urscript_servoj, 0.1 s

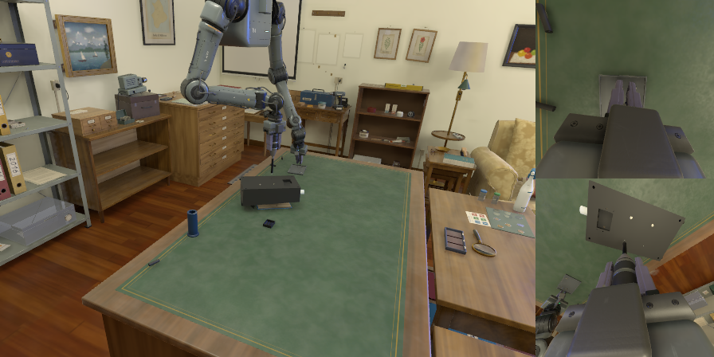R joints -18 18 -47 112 28 -87 51, 214 -86 283, 0 0 -100, -50 -87 0, 37. L joints -7 29 -41 53 -2 -44 135, 195 430 41, 0 37 -93, 100 0 0, 10. Torso joints 778. Base. Camera 742 -1447 750, -34 85 -40, 92 39 5
servoj([-0.3119, 0.3131, -0.8207, 1.9593, 0.4972, -1.5114, 0.8884]) # right
rq_move(155) # right
servoj([-0.1164, 0.5015, -0.7090, 0.9245, -0.0266, -0.7664, 2.3518]) # left
rq_move(229) # left
set_torso([0.778])
set_base([0.000, 0.000, 0.0000])

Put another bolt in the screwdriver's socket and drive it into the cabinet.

servoj([-0.3203, 0.2996, -0.8087, 1.9342, 0.4933, -1.4856, 0.8807]) # right
rq_move(181) # right
servoj([-0.1155, 0.5015, -0.7082, 0.9233, -0.0279, -0.7664, 2.3514]) # left
rq_move(228) # left
set_base([0.000, 0.000, 0.0002])
